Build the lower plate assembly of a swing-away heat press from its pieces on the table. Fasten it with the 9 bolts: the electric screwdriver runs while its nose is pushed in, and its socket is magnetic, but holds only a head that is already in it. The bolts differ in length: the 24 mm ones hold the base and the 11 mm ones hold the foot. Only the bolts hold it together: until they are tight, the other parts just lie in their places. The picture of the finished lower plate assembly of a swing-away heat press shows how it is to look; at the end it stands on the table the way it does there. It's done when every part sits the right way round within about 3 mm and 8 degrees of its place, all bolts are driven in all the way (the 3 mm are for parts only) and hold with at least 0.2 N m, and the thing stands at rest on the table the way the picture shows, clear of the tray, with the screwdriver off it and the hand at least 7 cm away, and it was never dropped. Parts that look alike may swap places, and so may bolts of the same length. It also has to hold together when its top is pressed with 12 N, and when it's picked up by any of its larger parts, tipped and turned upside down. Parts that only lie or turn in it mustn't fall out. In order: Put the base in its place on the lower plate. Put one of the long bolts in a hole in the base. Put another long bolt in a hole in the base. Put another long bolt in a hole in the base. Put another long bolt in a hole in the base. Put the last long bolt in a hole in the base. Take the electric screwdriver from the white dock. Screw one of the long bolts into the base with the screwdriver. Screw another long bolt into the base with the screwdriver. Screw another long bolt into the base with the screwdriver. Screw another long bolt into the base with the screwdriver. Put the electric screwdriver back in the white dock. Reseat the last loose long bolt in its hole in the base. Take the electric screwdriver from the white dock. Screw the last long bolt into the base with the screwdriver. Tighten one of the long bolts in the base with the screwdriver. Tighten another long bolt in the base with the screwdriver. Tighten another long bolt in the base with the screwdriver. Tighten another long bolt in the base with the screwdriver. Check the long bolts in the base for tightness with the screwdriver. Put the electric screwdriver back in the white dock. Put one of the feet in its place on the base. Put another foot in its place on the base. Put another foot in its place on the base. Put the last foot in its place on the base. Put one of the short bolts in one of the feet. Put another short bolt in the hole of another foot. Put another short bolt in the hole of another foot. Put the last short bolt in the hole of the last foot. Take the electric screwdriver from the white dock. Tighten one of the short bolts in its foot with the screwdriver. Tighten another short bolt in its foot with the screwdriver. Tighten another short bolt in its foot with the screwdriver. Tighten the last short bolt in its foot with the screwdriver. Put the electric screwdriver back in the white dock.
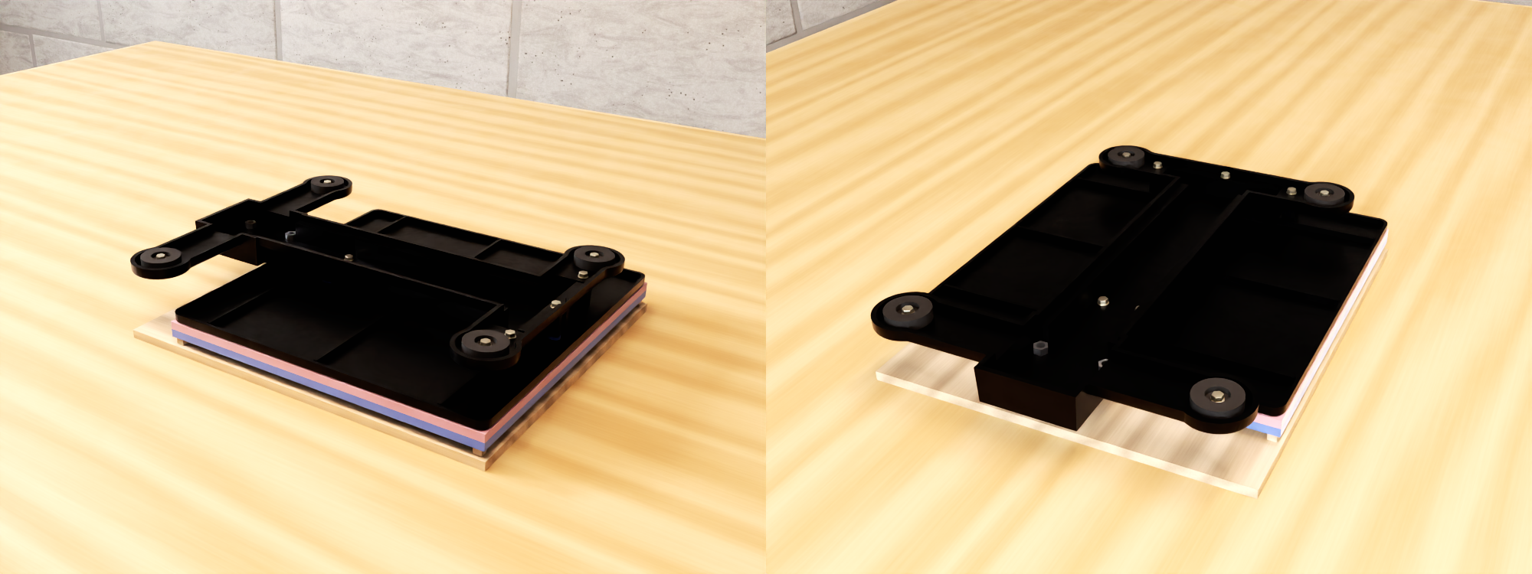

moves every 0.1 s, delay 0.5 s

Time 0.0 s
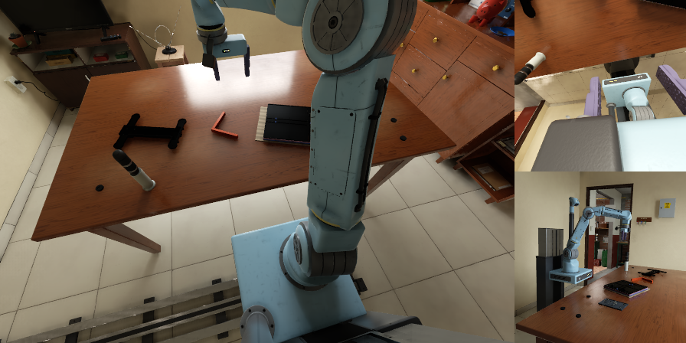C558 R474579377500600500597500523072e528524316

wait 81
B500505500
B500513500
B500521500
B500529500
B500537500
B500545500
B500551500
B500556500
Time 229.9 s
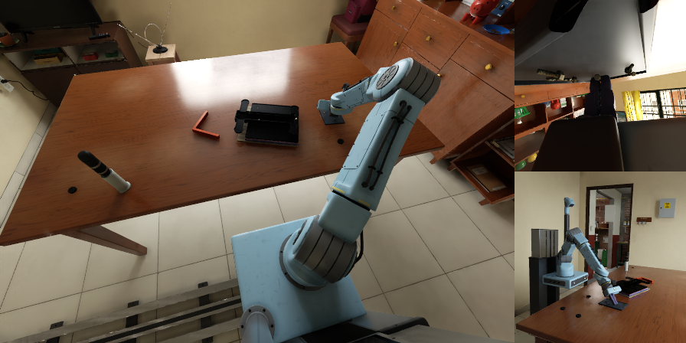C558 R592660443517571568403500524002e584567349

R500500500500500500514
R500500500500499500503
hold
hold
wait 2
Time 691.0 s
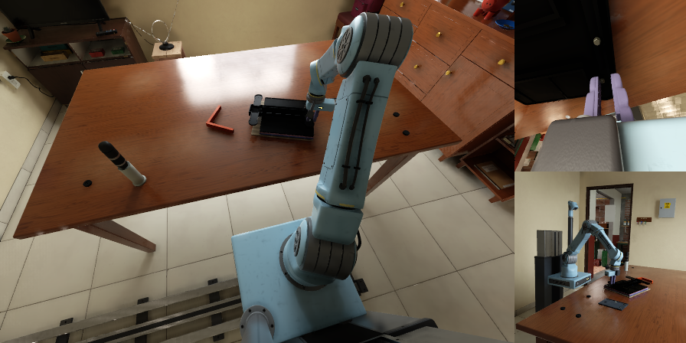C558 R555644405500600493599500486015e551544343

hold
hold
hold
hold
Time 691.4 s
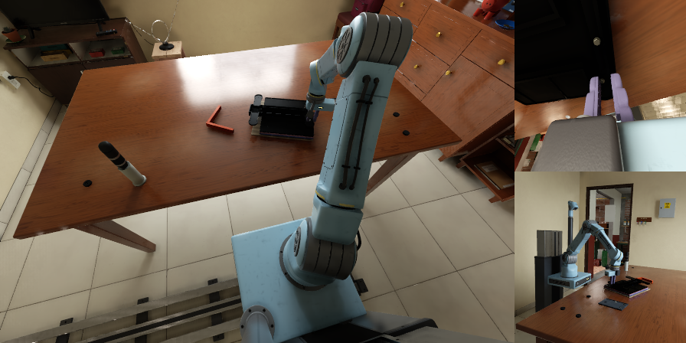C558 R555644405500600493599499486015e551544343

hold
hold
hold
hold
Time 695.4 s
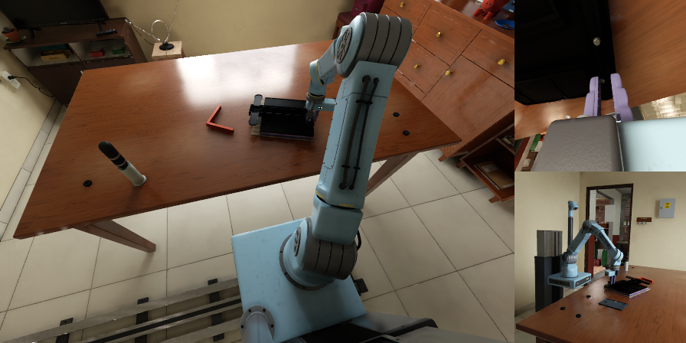C558 R555644405500600493599499486015e551544343

hold
hold
hold
hold
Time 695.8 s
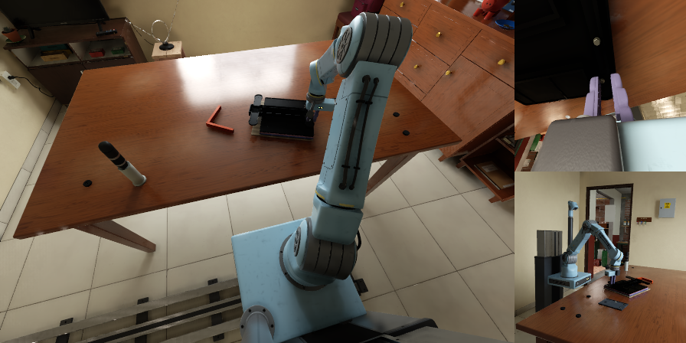C558 R555644405500600493599499486015e551544343

hold
hold
hold
hold
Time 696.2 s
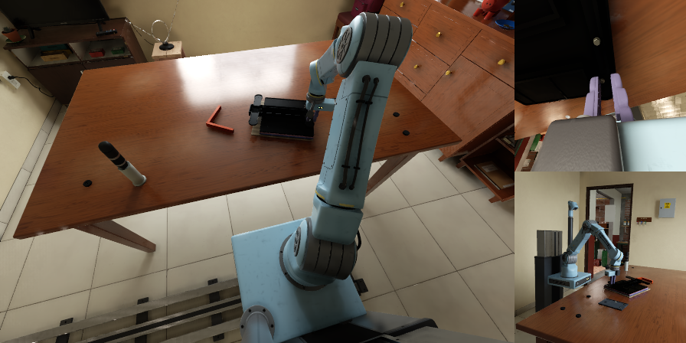C558 R555644405500600493599499486015e551544343

hold
hold
hold
hold
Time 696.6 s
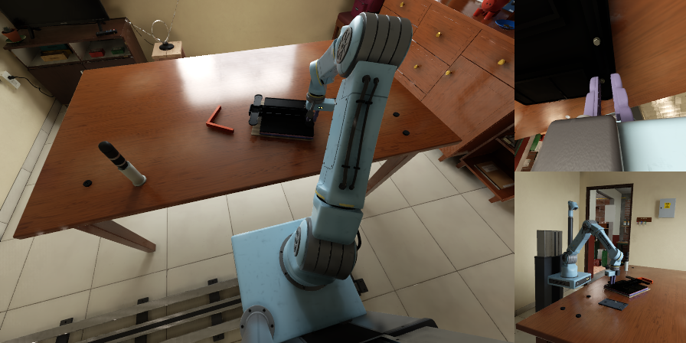C558 R555644405500600493599499486015e551544343

hold
hold
hold
hold
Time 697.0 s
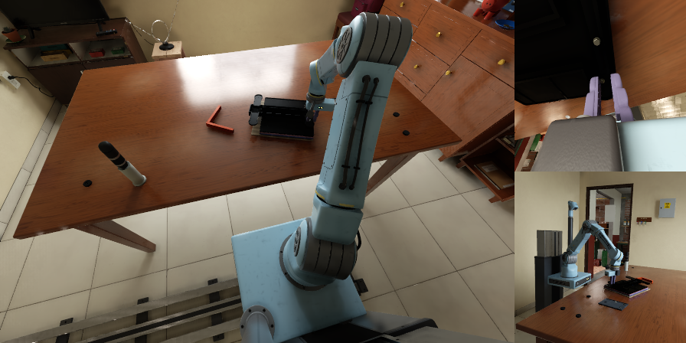C558 R555644405500600493599499486015e551544343

hold
hold
hold
hold
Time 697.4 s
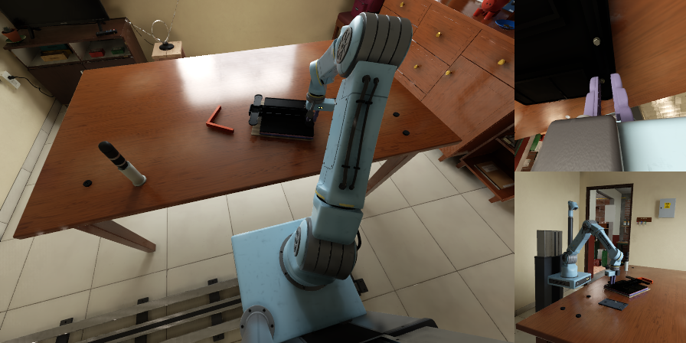C558 R555644405500600493599499486015e551544343

hold
hold
hold
hold
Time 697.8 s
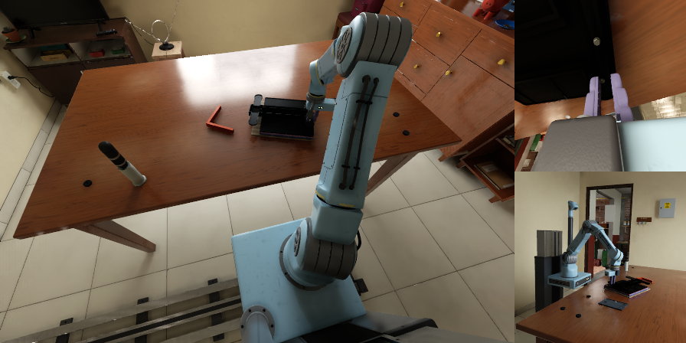C558 R555644405500600493599499486015e551544343

hold
hold
hold
hold
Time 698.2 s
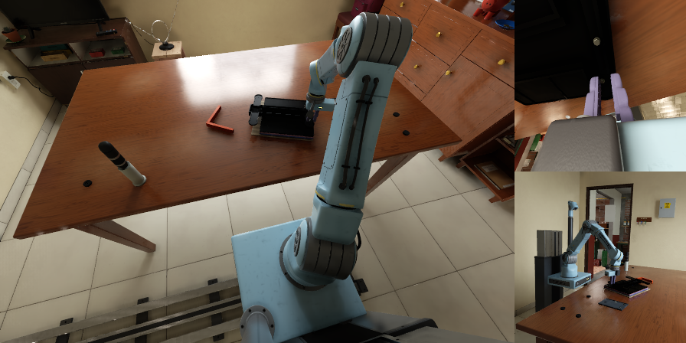C558 R555644405500600493599499486015e551544343

hold
hold
hold
hold
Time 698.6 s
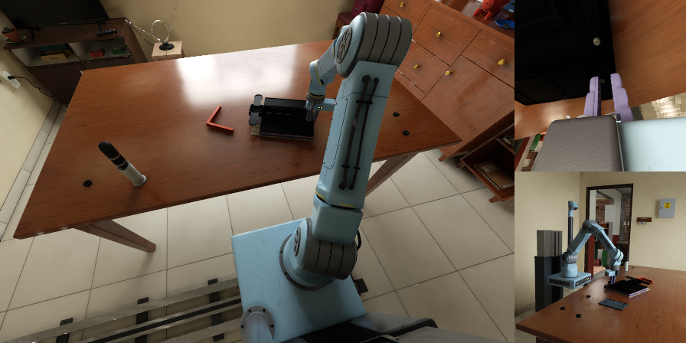C558 R555644405500600493599499486015e551544343

hold
hold
hold
hold
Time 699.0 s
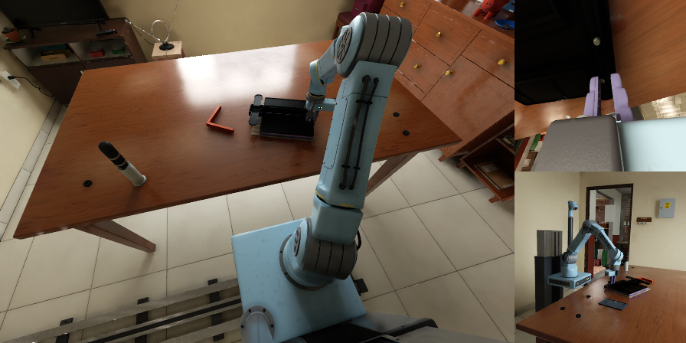C558 R555644405500600493599499486015e551544343

hold
hold
hold
hold
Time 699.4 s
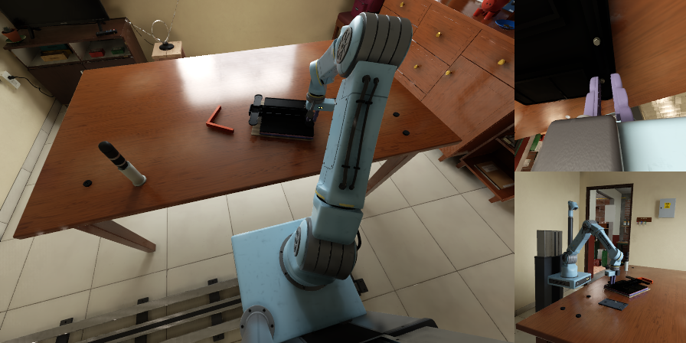C558 R555644405500600493599499486015e551544343

hold
hold
hold
hold
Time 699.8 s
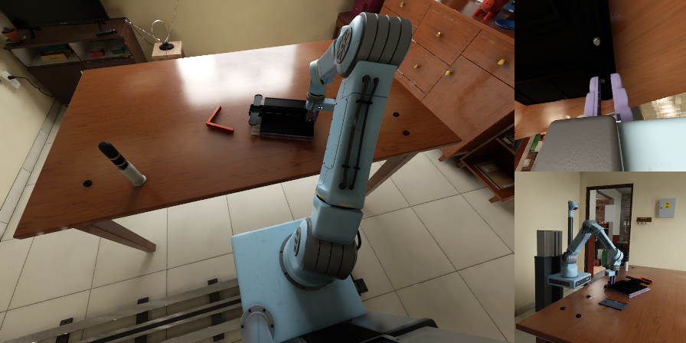C558 R555644405500600493599499486015e551544343

hold
hold
hold
hold
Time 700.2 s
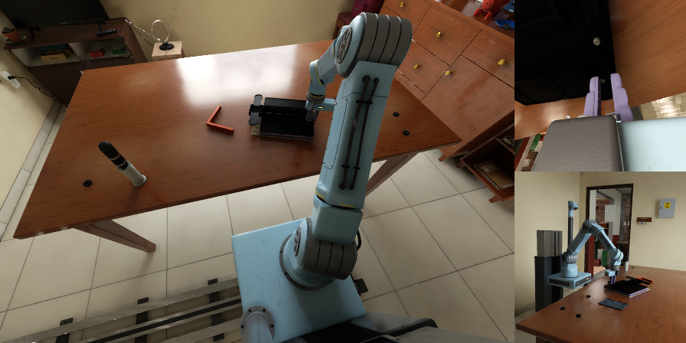C558 R555644405500600493599499486015e551544343

hold
R500500500501501502500
R500500500501501503500
R500500500500501504500
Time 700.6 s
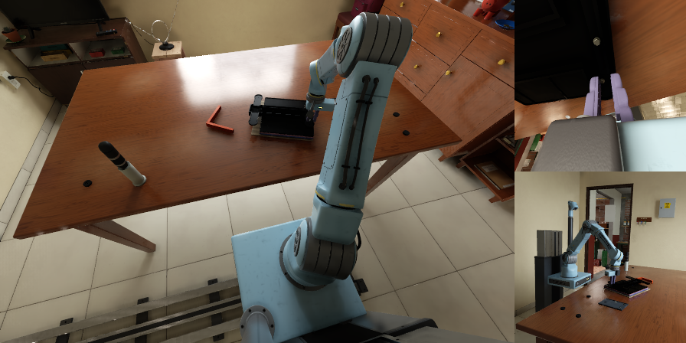C558 R555644405500600493599499486015e551544343

R500500500500501503500
R500500499501500503500
R500500499501500503500
hold
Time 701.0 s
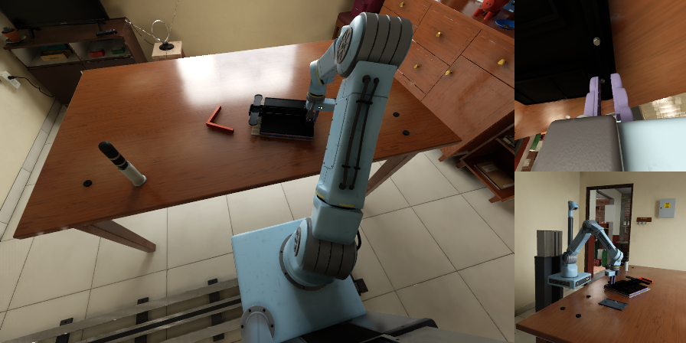C558 R555644405498600494599502486014e552544343

hold
hold
hold
hold
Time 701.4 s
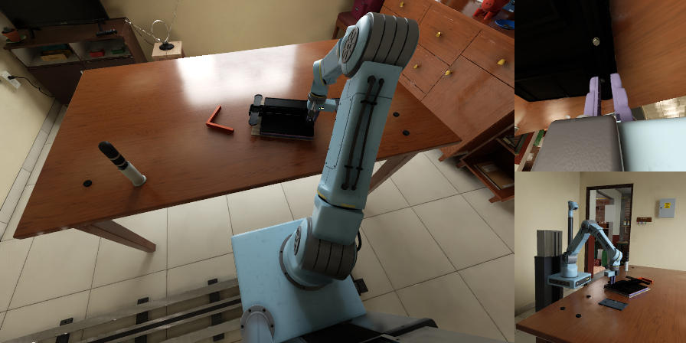C558 R556644405493600495599506486014e554544342

hold
hold
hold
hold
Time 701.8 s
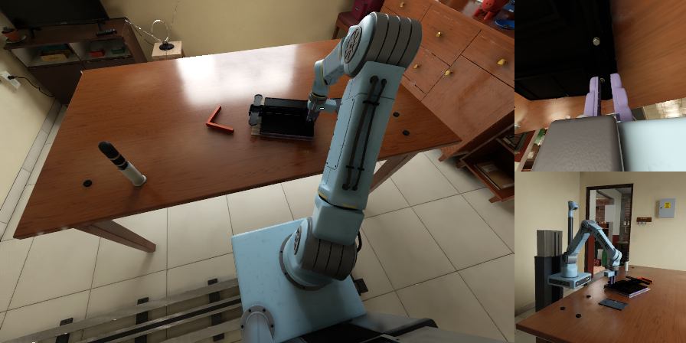C558 R556644405493600495599506486014e555544342

hold
hold
hold
hold
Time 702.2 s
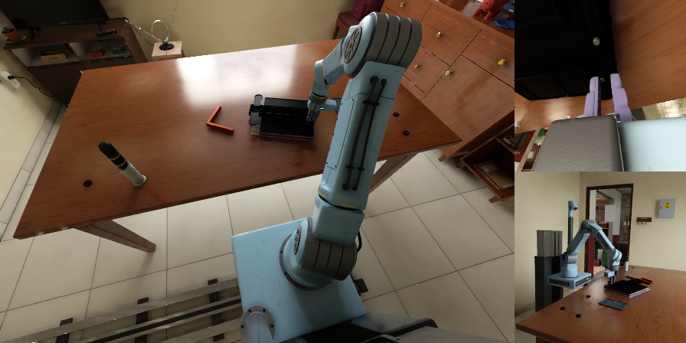C558 R556644405493600495599506486014e555544342

hold
hold
hold
hold
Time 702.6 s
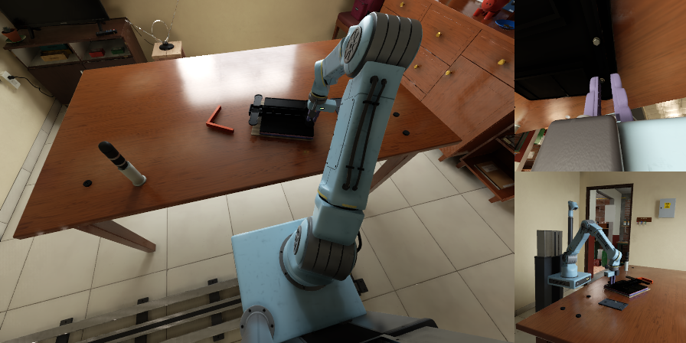C558 R556644405493600495599506486014e555544342

hold
hold
hold
hold
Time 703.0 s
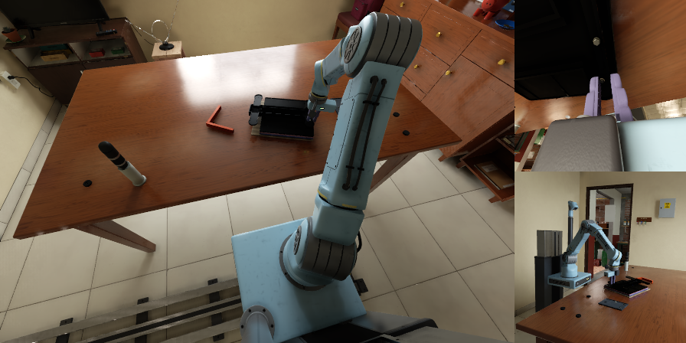C558 R556644405493600495599506486014e555544342

hold
hold
hold
hold
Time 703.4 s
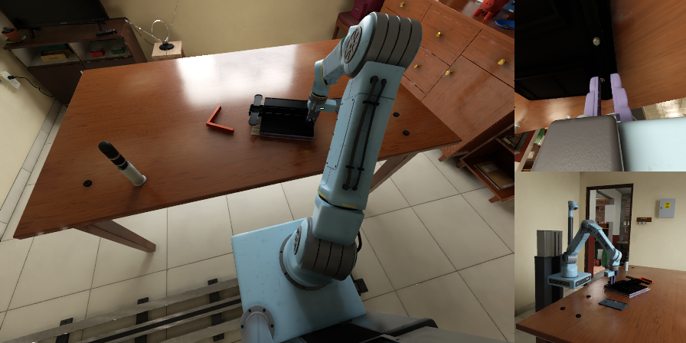C558 R556644405493600495599506486014e555544342

hold
hold
R501500500500500502500
R501500500500500503500
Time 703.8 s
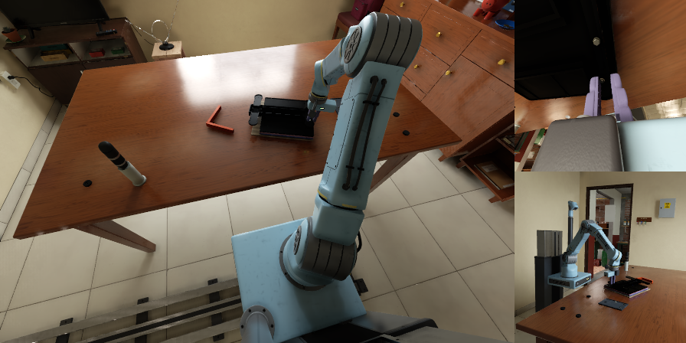C558 R556644405493600495599506486014e555544342

R501500500500501503500
R501500500500501503500
R501500500500500504500
R501500500501500504500
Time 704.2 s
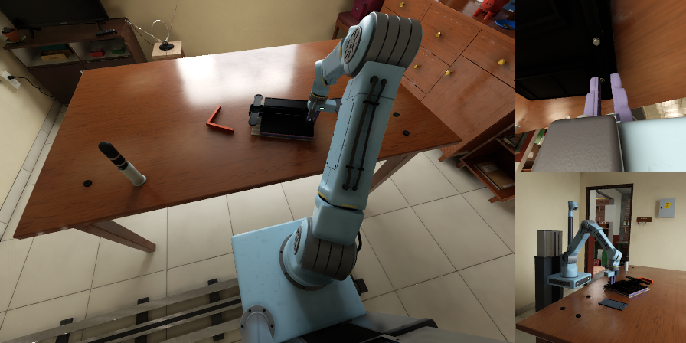C558 R556644405492600495599507486014e555544342

hold
hold
hold
hold
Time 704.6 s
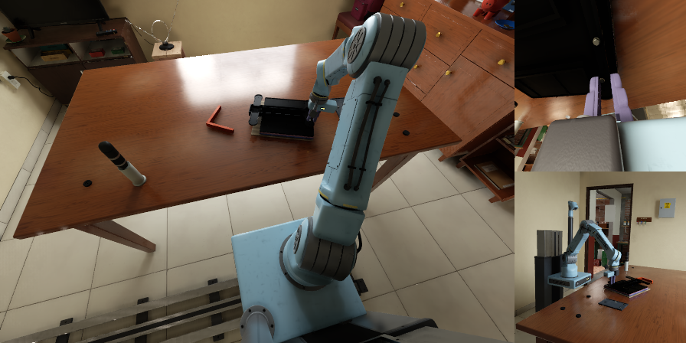C558 R556644405488599495598512485014e557544342

hold
hold
hold
hold
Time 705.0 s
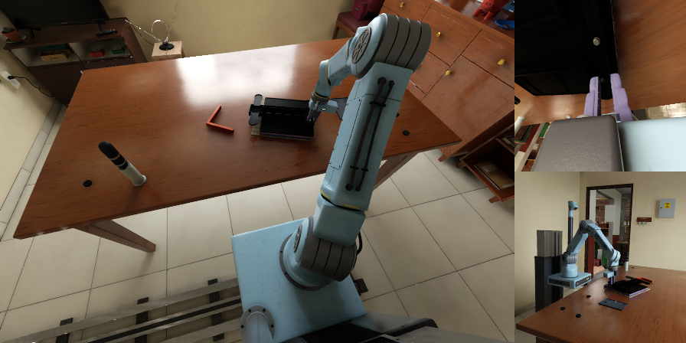C558 R556644405486599496598513485014e558544342

hold
hold
hold
hold
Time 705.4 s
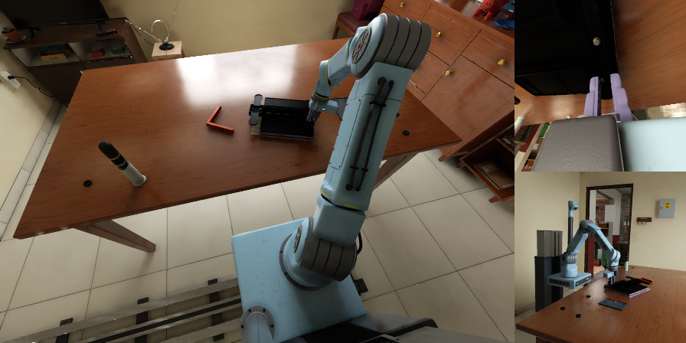C558 R556644405486599496598513485014e558544342

hold
hold
hold
hold
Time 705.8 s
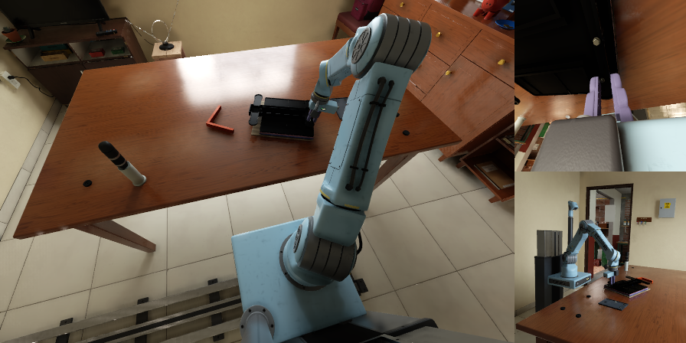C558 R556644405486599496598513485014e558544342

hold
hold
hold
hold
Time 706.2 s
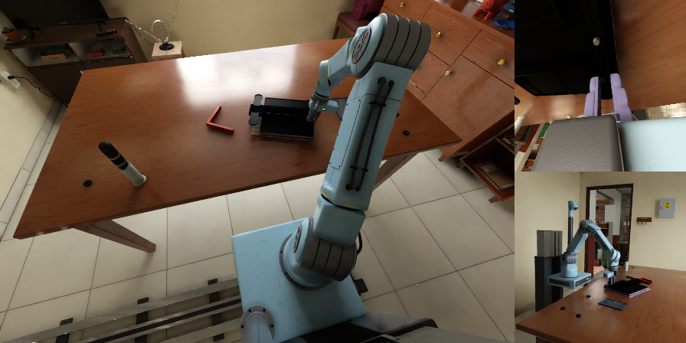C558 R556644405486599496598513485014e558544342

hold
hold
hold
hold
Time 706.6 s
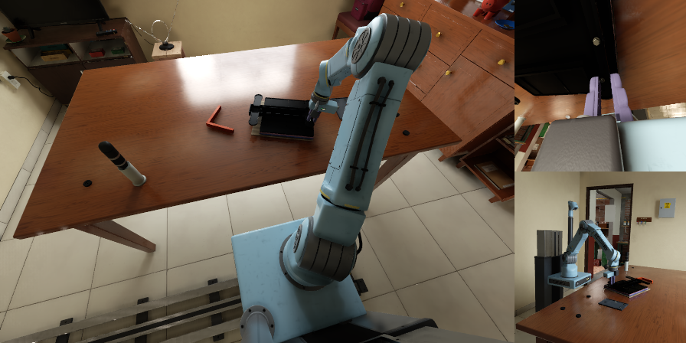C558 R556644405486599496598513485014e558544342

hold
hold
hold
hold
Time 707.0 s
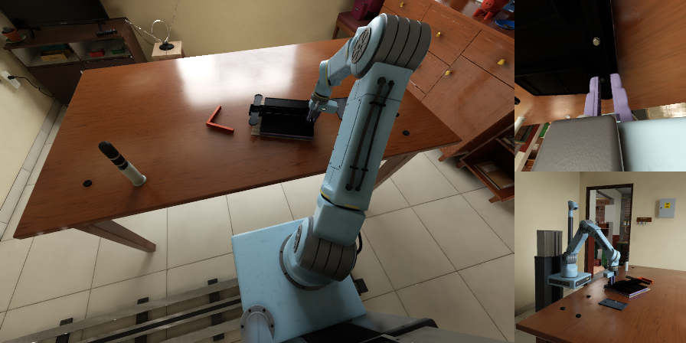C558 R556644405486599496598513485014e558544342

hold
hold
hold
hold
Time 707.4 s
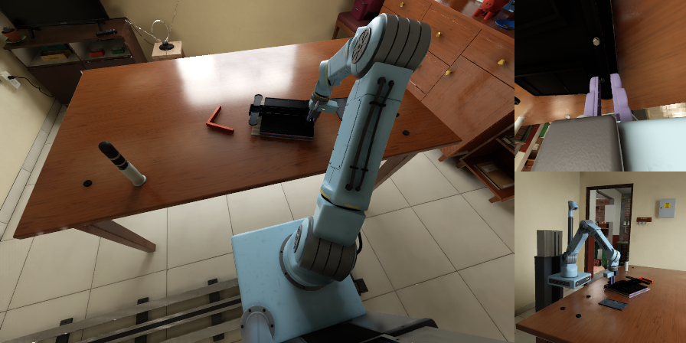C558 R556644405486599496598513485014e558544342

hold
hold
hold
hold
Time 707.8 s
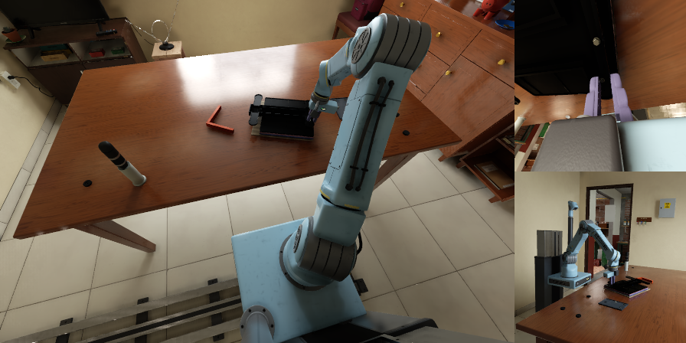C558 R556644405486599496598513485014e558544342

hold
hold
hold
hold
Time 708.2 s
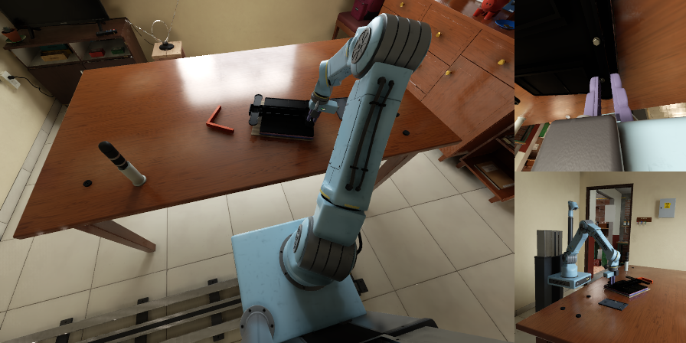C558 R556644405486599496598513485014e558544342

hold
hold
hold
hold
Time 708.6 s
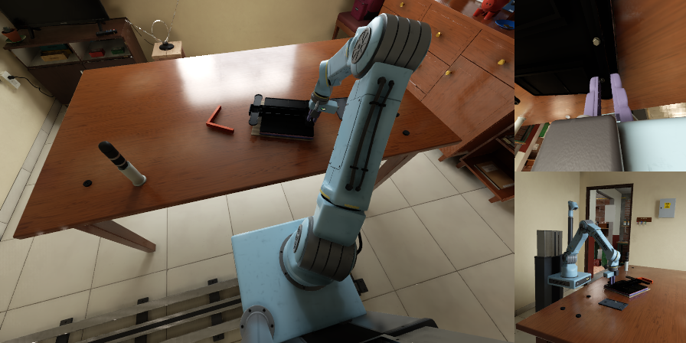C558 R556644405486599496598513485014e558544342

hold
hold
hold
hold
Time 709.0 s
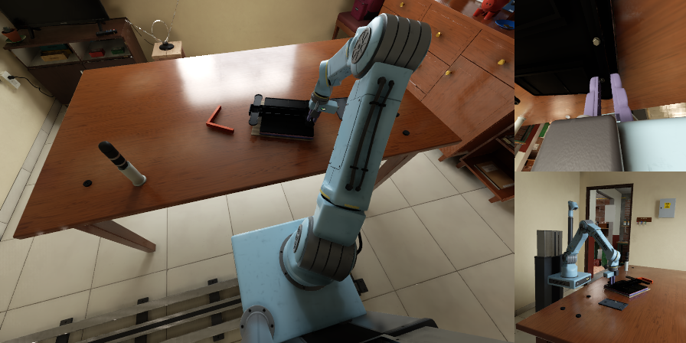C558 R556644405486599496598513485014e558544342

hold
hold
hold
hold
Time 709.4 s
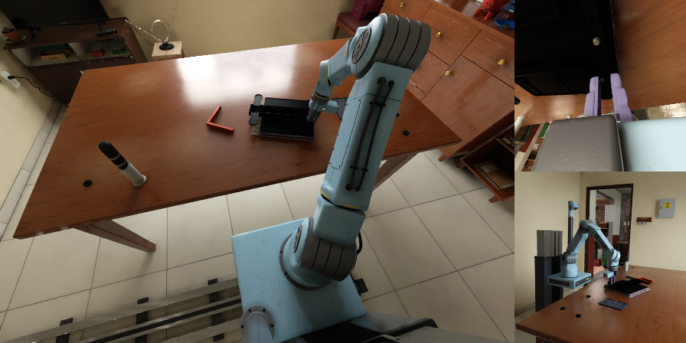C558 R556644405486599496598513485014e558544342

hold
hold
hold
hold
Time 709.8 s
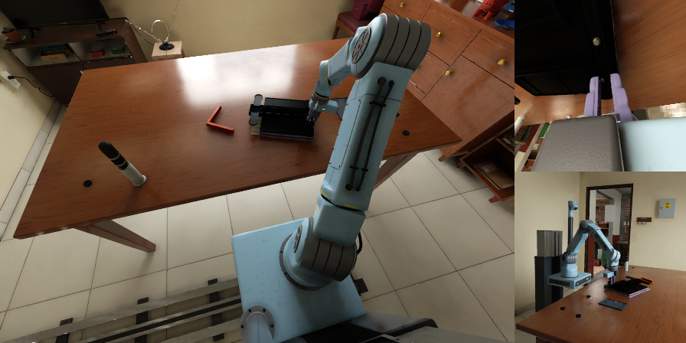C558 R556644405486599496598513485014e558544342

R500500500500500500500
R500500500499500497500
R500500500499500495500
R500500500500500494500
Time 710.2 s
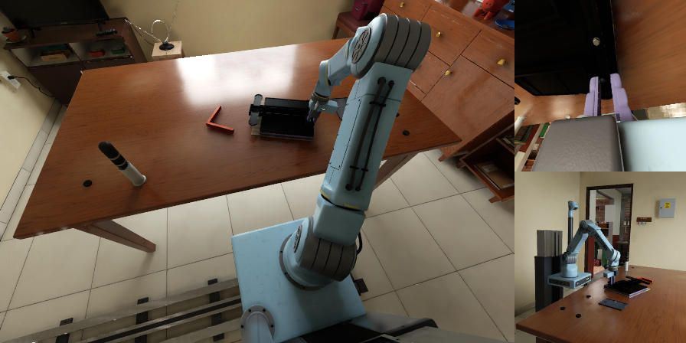C558 R556644405486599496598513485014e558544342

R500500500500500494500
R500501500499499493500
R500501500499500494500
hold
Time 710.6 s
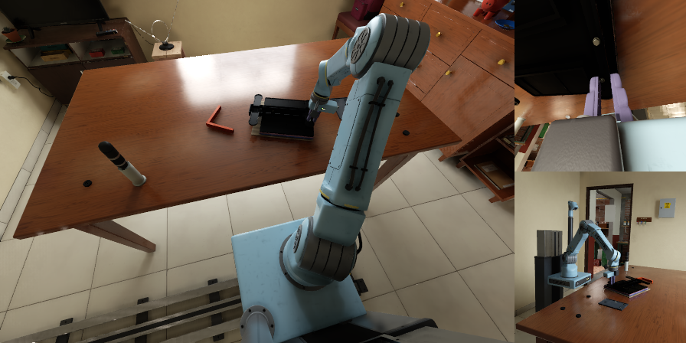C558 R556644405489599495598510485014e556544342

R500500500500500499500
hold
hold
hold
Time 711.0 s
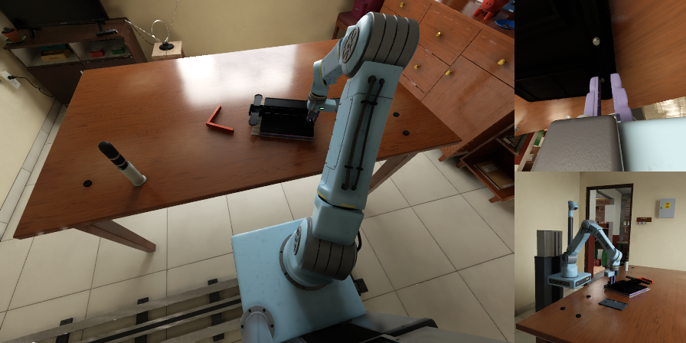C558 R556644405497600494599502486014e552544343

hold
hold
hold
hold
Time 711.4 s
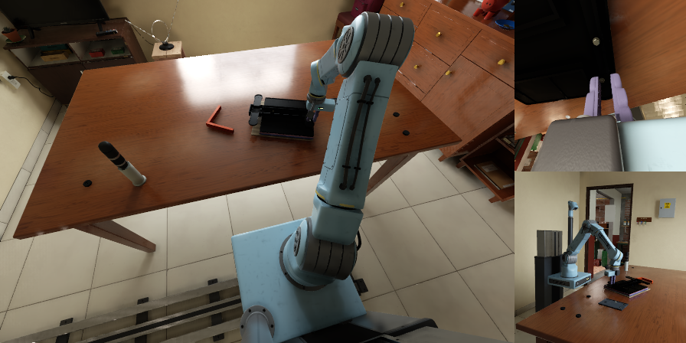C558 R556644405499600494599500486014e552544343

hold
R500501500500500500509
hold
R500501500500500499515
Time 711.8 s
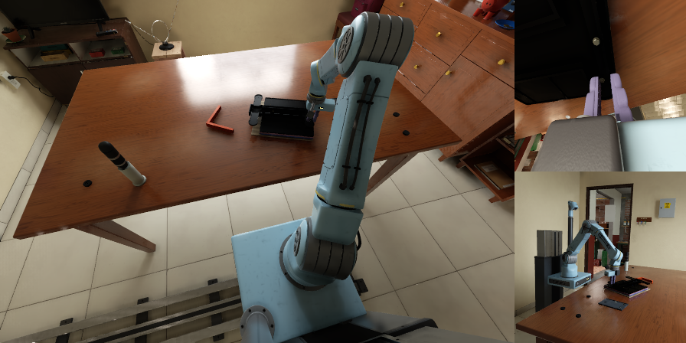C558 R556644405499600494599500486014e552544343

R500500500500500499507
hold
hold
hold
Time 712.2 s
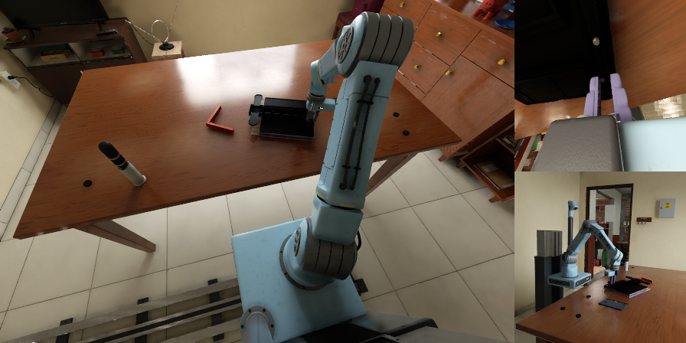C558 R556644405499600494599500486015e552544343

hold
hold
hold
hold
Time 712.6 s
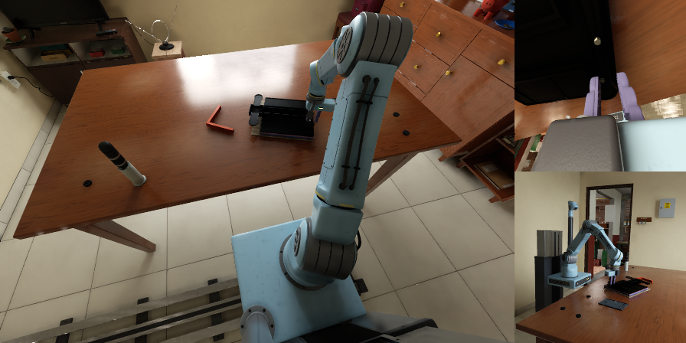C558 R555644405500600494599500486022e551544343

hold
hold
hold
hold
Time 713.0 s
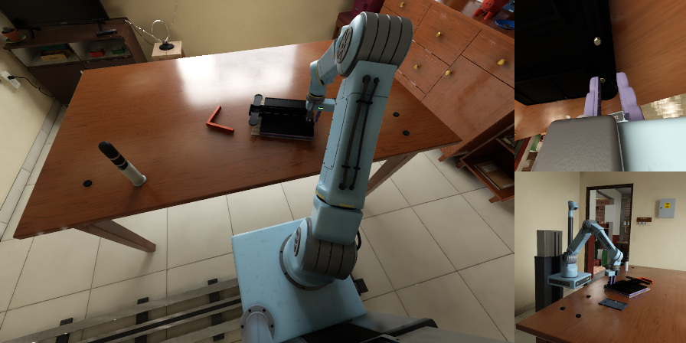C558 R555644405500600494599500486022e551544343

hold
R500498500
R499496500
R499493500500497500500
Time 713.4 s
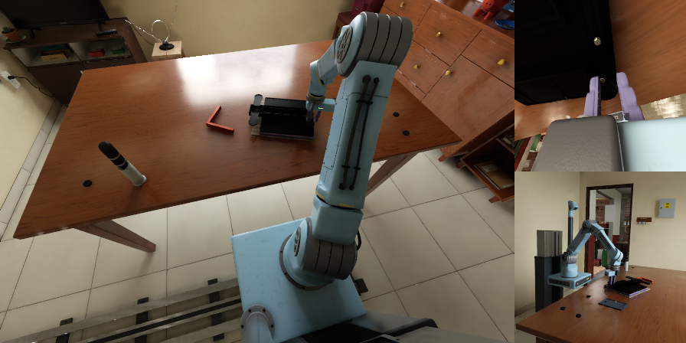C558 R555644405500600494599500486022e551544343

R499491500500493500500
R500493500500487501500
R500497500501479501490
R500500499501475501500
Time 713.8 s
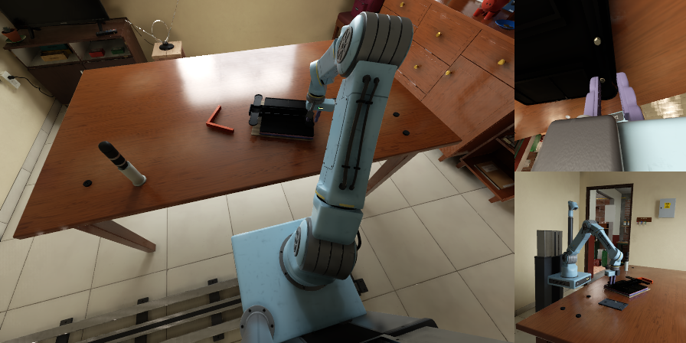C558 R555643405500600494599500486022e551543343

R499500499501474500500
R500500499501475500500
R500500499500475501500
R500499499500475501500
